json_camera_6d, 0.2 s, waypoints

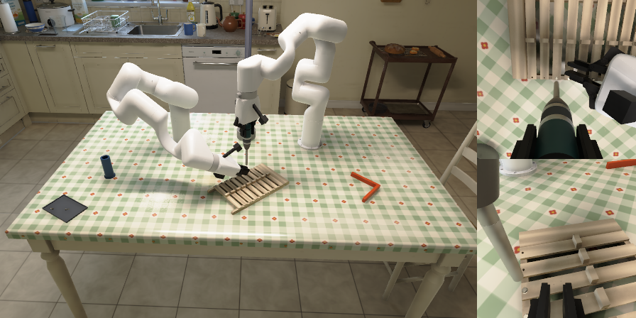R 18 47 1392, 77 21 60, 44 51 -74, 11. L 35 -119 1336, 1 82 57, -76 37 -53, 34. Camera 891, 1 -82 -57
{"right": {"position": [0.018, 0.047, 1.392], "rotation": [0.458, -0.835, -0.304, 0.440, 0.510, -0.739], "gripper": 0.011}, "left": {"position": [0.035, -0.119, 1.336], "rotation": [0.647, 0.428, -0.631, -0.763, 0.372, -0.529], "gripper": 0.034}}

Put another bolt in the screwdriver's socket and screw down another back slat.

{"right": {"position": [0.012, 0.045, 1.388], "rotation": [0.457, -0.836, -0.305, 0.440, 0.510, -0.739], "gripper": 0.011}, "left": {"position": [0.035, -0.122, 1.334], "rotation": [0.646, 0.428, -0.631, -0.763, 0.372, -0.529], "gripper": 0.000}}
